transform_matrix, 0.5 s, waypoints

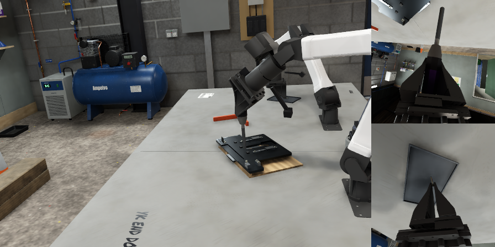R 233 -656 23, 0 1 -100, -3 100 1, 6. L 382 166 206, 72 -30 -63, 38 92 0, 30. Camera 276 1222 540, 25 -91 -32, -97 -23 -10
right matrix: -1.000 -0.026 -0.002 0.233 -0.026 1.000 0.008 -0.656 0.002 0.008 -1.000 0.023; gripper: 0.006
left matrix: -0.580 0.383 0.719 0.382 0.239 0.924 -0.299 0.166 -0.779 -0.002 -0.627 0.206; gripper: 0.030

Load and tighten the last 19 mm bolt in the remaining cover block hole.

right matrix: -0.984 -0.178 -0.003 0.235 -0.178 0.984 0.009 -0.657 0.001 0.009 -1.000 0.018; gripper: 0.003
left matrix: -0.581 0.382 0.718 0.382 0.239 0.924 -0.299 0.166 -0.778 -0.002 -0.628 0.205; gripper: 0.019
